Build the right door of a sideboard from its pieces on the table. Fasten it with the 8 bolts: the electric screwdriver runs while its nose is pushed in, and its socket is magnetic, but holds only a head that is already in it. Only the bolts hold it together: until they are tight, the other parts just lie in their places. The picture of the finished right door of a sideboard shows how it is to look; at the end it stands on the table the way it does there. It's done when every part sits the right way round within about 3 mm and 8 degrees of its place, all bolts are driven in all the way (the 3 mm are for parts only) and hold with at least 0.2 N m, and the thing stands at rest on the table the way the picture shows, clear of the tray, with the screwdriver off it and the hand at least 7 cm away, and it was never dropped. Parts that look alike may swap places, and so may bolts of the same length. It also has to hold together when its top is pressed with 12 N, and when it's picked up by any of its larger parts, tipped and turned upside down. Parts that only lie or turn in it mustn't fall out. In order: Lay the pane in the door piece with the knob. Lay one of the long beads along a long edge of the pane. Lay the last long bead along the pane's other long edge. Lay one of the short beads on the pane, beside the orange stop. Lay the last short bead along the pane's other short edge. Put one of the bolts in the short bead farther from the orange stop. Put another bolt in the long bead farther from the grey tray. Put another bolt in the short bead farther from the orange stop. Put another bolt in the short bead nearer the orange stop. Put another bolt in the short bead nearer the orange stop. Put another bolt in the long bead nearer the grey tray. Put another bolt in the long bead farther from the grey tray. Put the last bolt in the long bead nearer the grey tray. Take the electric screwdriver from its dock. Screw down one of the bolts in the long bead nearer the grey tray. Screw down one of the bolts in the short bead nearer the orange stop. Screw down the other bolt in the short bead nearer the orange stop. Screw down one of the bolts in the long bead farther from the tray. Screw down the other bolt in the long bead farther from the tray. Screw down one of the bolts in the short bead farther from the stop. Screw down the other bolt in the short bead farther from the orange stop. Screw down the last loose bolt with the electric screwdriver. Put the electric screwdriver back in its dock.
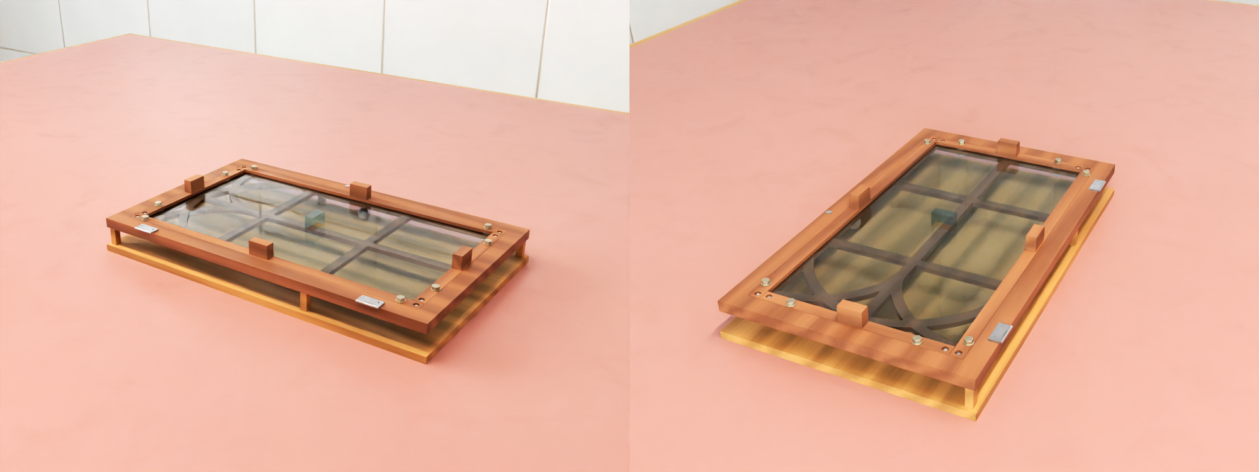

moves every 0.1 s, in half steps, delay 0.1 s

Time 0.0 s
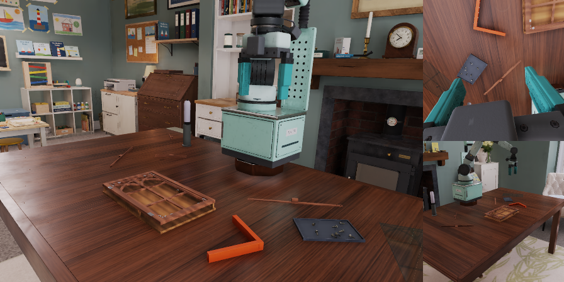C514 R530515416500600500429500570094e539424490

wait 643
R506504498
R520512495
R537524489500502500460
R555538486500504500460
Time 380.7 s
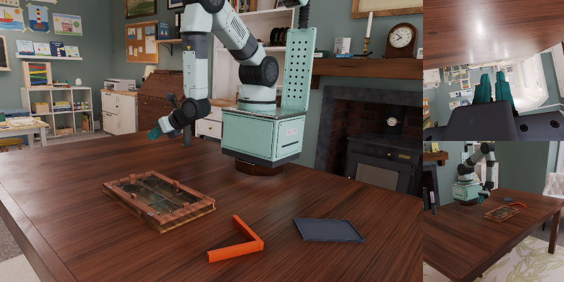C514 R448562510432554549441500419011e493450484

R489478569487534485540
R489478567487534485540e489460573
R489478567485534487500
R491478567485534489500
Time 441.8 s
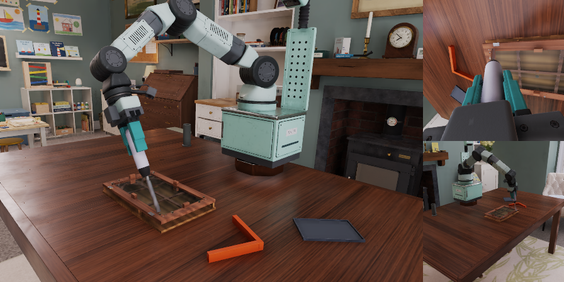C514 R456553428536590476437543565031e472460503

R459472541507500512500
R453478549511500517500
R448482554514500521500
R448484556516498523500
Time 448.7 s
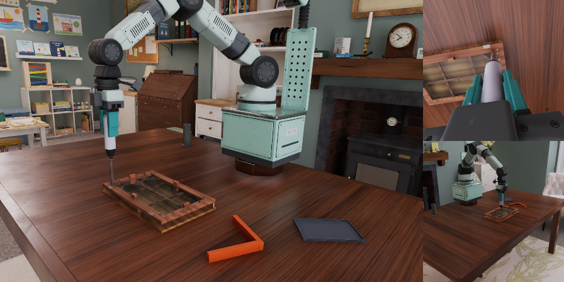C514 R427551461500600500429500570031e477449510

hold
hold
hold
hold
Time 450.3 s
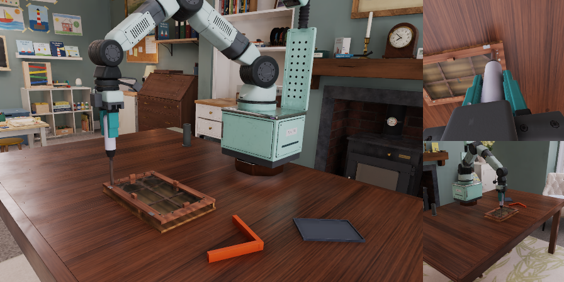C514 R427552461500600500429500570031e477449510

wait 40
R502506504498500500500
R503502512494500500500
R502500524486500501500
R503502540474500502500
R506506552468500502500
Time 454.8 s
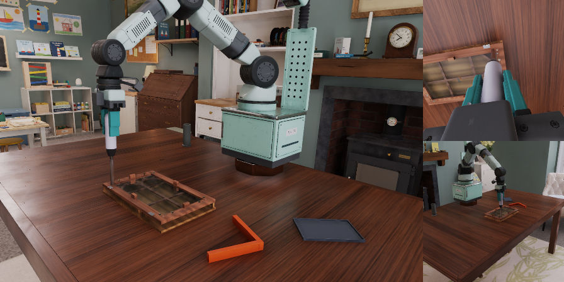C514 R428551462499600496429502570031e477447514

R506510556466500502500
R506514554466500500500
R504516550470500500500
R505510538478500502500
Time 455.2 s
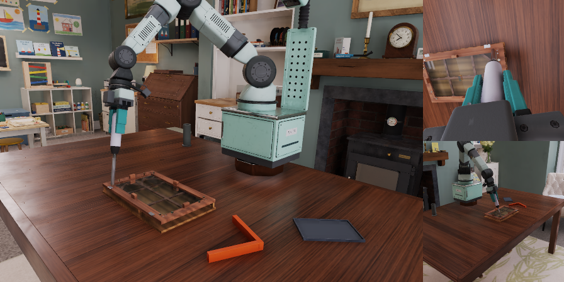C514 R428552473497595470428519567031e475444537

R503492516494502500500
R499476490512502497500
R498468470524500498500
R497468462530500498500
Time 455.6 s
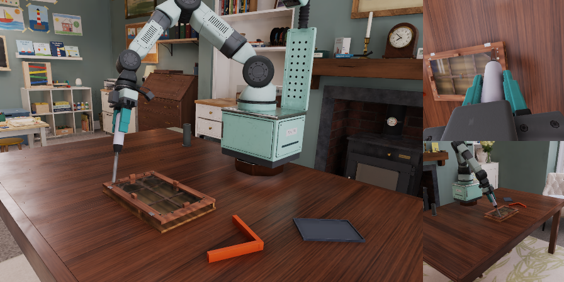C514 R429552478496592461429525566031e475444544

R497472460534502498500
R497478464536502497500
R496486466536500497500
R496492472532498498500
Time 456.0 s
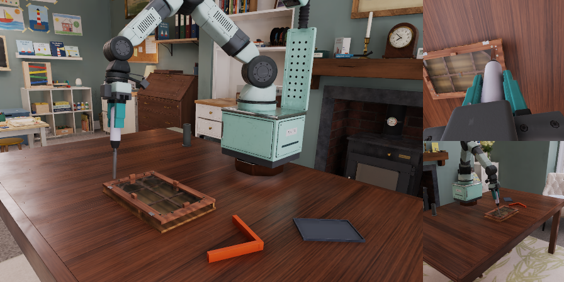C514 R429547470498599484430511571031e479441524

R499498488520498499500
R500500502510498499500
hold
R500498502500500500500
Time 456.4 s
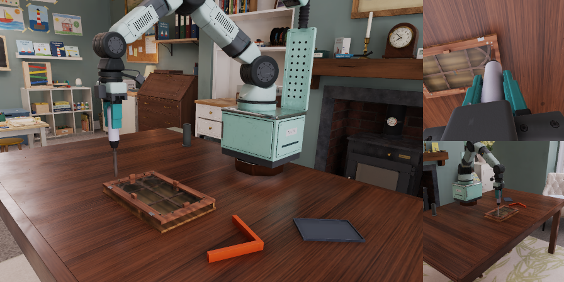C514 R428546467500600500429500570031e479444514

hold
hold
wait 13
R500500500
R504502500
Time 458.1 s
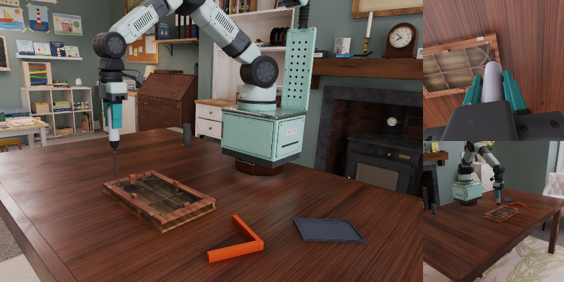C514 R428546467500600500429500570031e480444514

R506506502
R506506504
R506508504
R506508504
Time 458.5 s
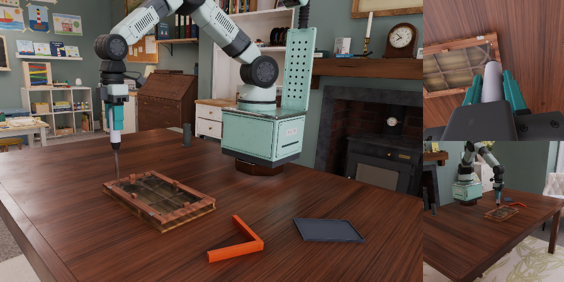C514 R429548468500600500429500570031e480444514

R504506502
R500504500
R500504500
R500504500
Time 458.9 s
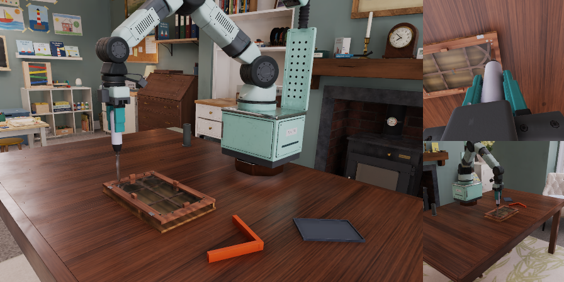C514 R430549468500600500429500570031e479444514

R500506500
R500508500
hold
R502508500
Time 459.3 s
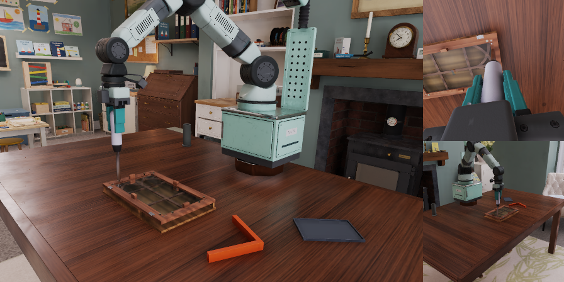C514 R430550468500600500429500570031e479444514

hold
R500508502
R500508502
hold
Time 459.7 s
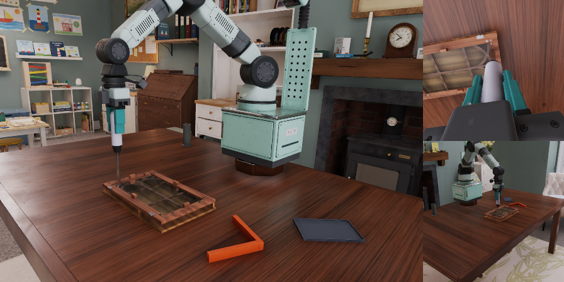C514 R430550468500600500429500570031e479445513

R502508500
hold
hold
hold
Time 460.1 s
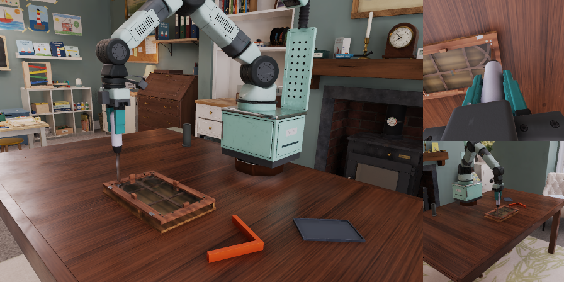C514 R430550468500600500429500570031e479445513

R500508502
hold
hold
hold
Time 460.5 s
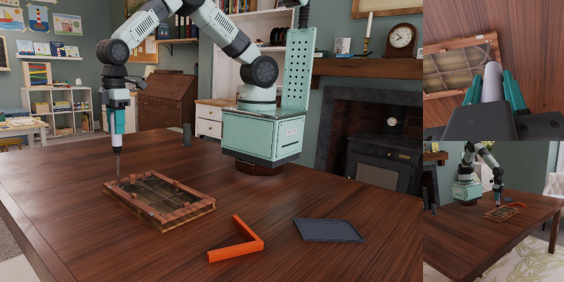C514 R430551468500600500429500570031e479445514

hold
hold
R502508502
hold
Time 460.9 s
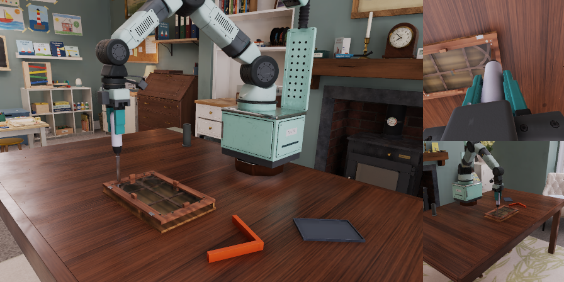C514 R430551468500600500429500570031e479445514

hold
hold
R500508502
hold
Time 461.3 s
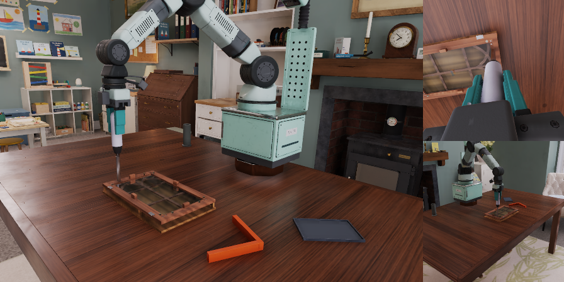C514 R430551468500600500429500570031e479445514

hold
R502508500
hold
hold
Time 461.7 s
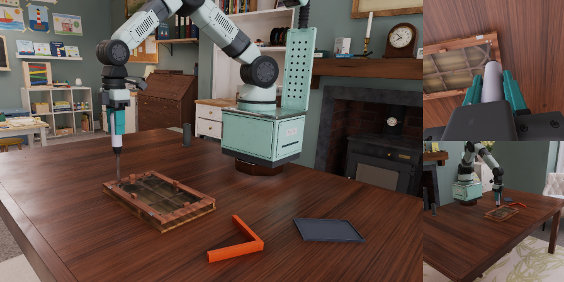C514 R430551468500600500429500571031e479445514

R500508502
hold
hold
R502508500
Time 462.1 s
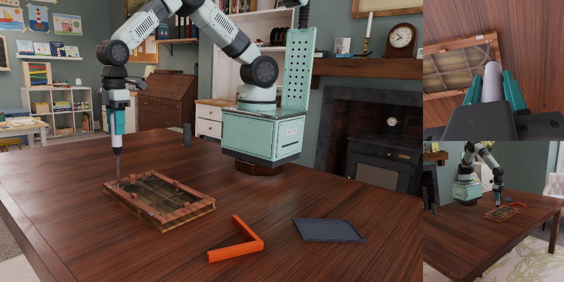C514 R430551468500600500429500570031e479445514

hold
hold
hold
R500508502
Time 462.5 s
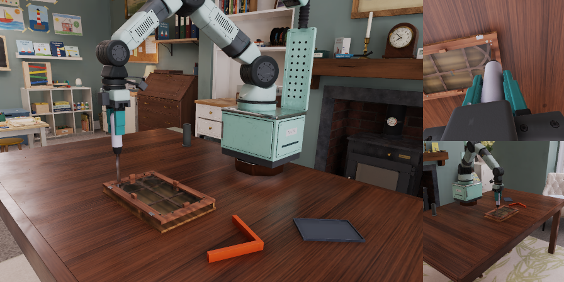C514 R430551468500600500429500570031e479445513

hold
hold
hold
hold
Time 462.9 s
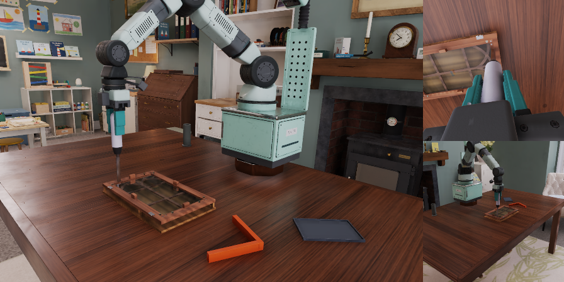C514 R430551468500600500429500570031e479445513

R502508500
hold
hold
R500508502
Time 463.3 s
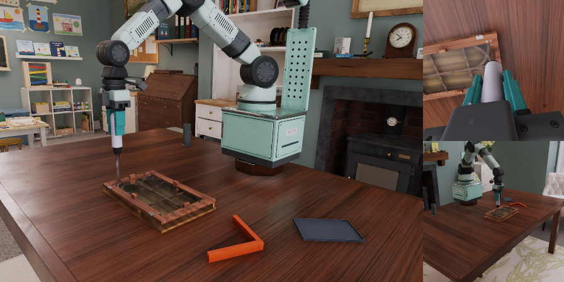C514 R430551468500600500429500570031e479445513

hold
hold
hold
hold
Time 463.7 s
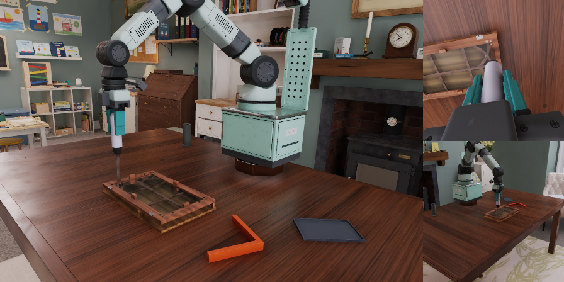C514 R430551468500600500429500570031e479445513

hold
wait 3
R505504508496500502500
R509498515490500505500
R516500531481500509500
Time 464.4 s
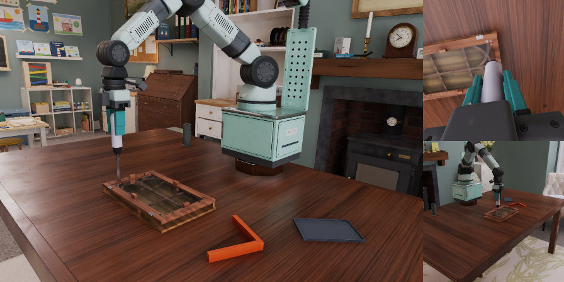C514 R430552468500600500429500570031e479445514

R521504543473500512500
R524508548469500514500
R524512548469500514500
R521512547471500512500
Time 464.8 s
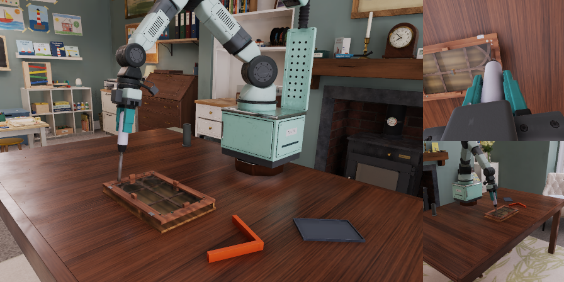C514 R433551475491598482429507570031e483437528

R517512541475500510500
R512494527486500505500
R507474510500500500500
R506460496516500493500
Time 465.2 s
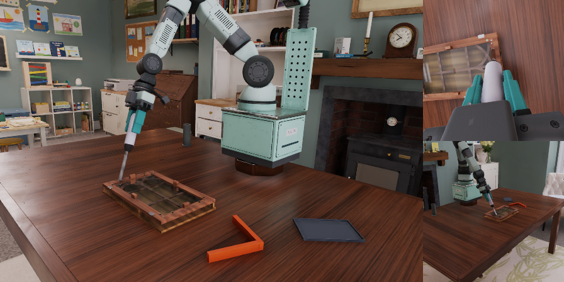C514 R438553484482590461428515568031e483437545

R513460491527502488500
R515466489535502485500
R515478491535500485500e515490435
R518488493533500486500
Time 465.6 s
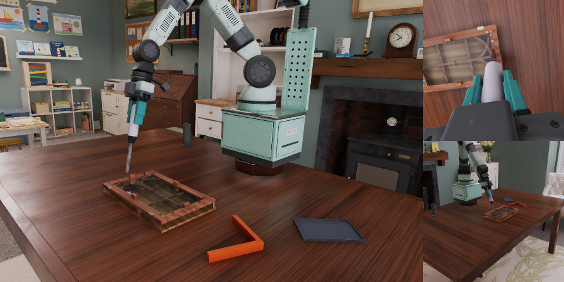C514 R440546483489597477429508570031e489430534

R518496497531500486500
R516504501523500488500
R513510507
R509508507
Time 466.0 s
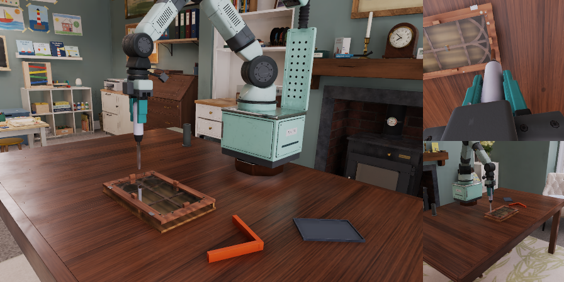C514 R443545482498600497429501571031e489432524

hold
hold
R500498500
hold
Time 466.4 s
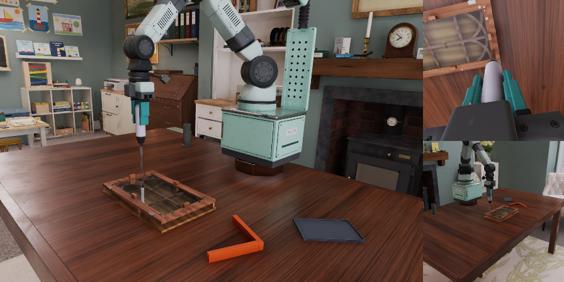C514 R445546483500600500430500571031e489432524

hold
hold
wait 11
R502502502
R506504504
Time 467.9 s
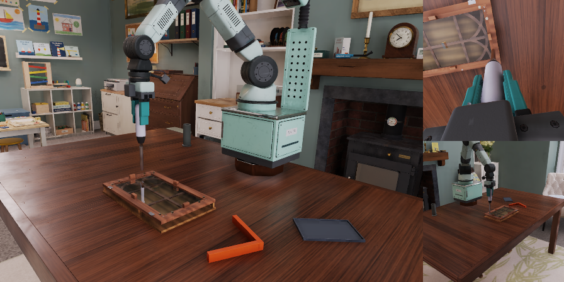C514 R445546483499600499430500571031e489432524

R508506503
R508506503502500500500
R506508504
R504506504
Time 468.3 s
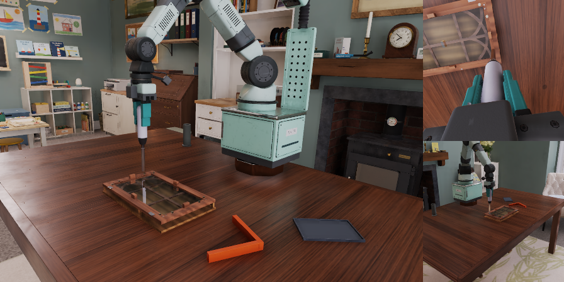C514 R446548484499600500430500571031e489432524

R502504502
R500504500
R500504500
R500506500
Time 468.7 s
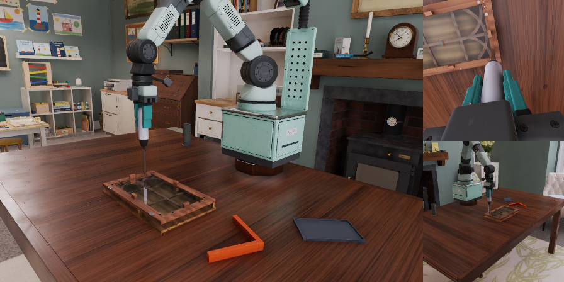C514 R447549484499600500430499571031e489432523

R500508502
R502508502
R502508502
hold
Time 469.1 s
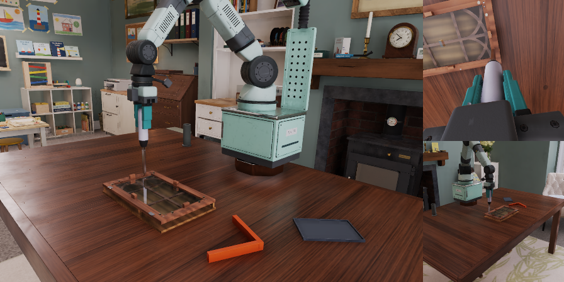C514 R447550484499600500430500571031e489432523

R500506500
R500506502
R500508502
hold
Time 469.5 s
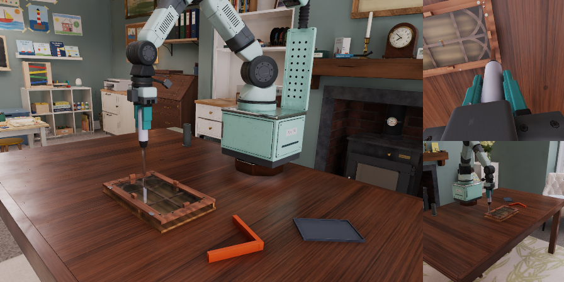C514 R447550484499600500430500571031e488433523

R502508502
hold
hold
hold
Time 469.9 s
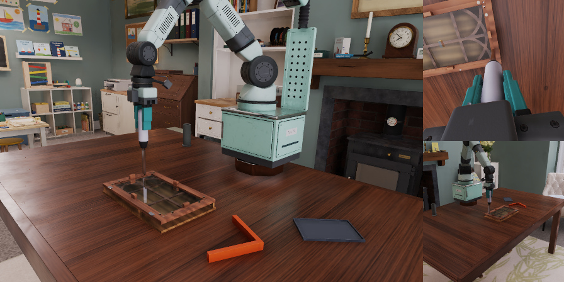C514 R447550484499600500430500571031e488433523

hold
R500508502
hold
hold
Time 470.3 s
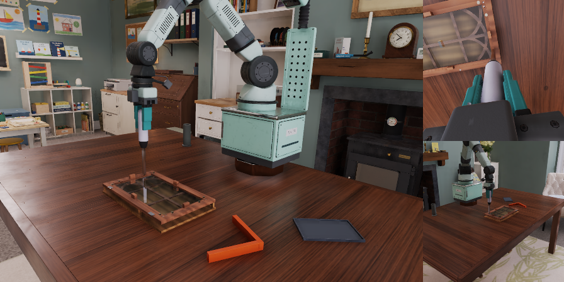C514 R447551484499600500430500571031e488433523

hold
hold
R502508502
hold
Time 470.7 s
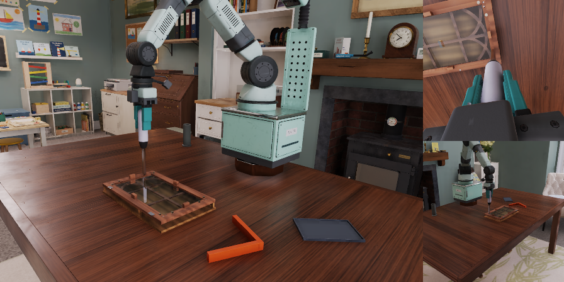C514 R447551485500600500430500571031e488433523

hold
R500508502
hold
hold
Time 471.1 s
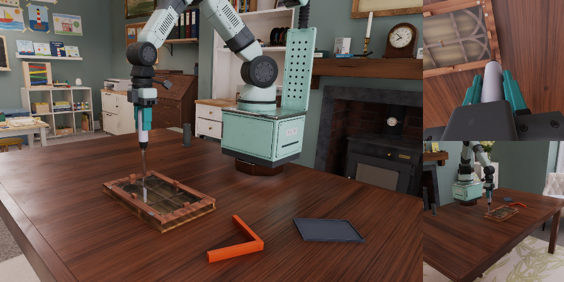C514 R447551485499600500430500571031e488433523

hold
R502508502
hold
hold
